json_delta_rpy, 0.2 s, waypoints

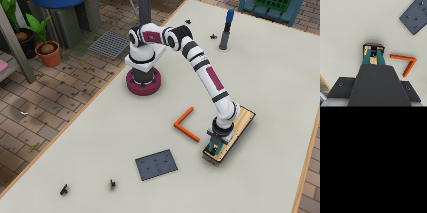R 461 -240 855, -1 0 -100, -99 13 1, 17. Camera 539 -804 1764, -31 55 -78, 87 49 1

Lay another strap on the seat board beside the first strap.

{"arm": {"position": {"x": 21.8, "y": 12.3, "z": -15.0}, "rotation": {"roll": 0.1, "pitch": -0.7, "yaw": -0.5}, "grip": 0.16}}
